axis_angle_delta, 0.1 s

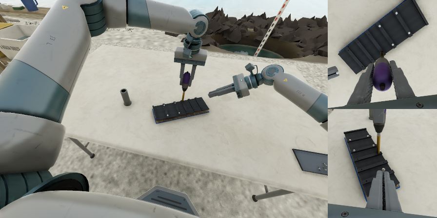R 671 -108 863, -2 80 -60, 100 -2 -7, 2. L 651 35 931, 2 1 -100, -1 100 1, 33. Base. Head 14 50. Camera 131 18 1335, 62 16 -77, 24 -97 0

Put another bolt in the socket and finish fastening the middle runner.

right position: 0.6 1.2 -0.1; rotation: 0.39 -0.80 0.45 4.1; gripper: 0.0
left position: 0.0 -0.1 -0.1; rotation: -0.98 0.17 -0.01 0.6; gripper: 0.0
base: 0.0 0.0 0.0
head: -0.2 0.1
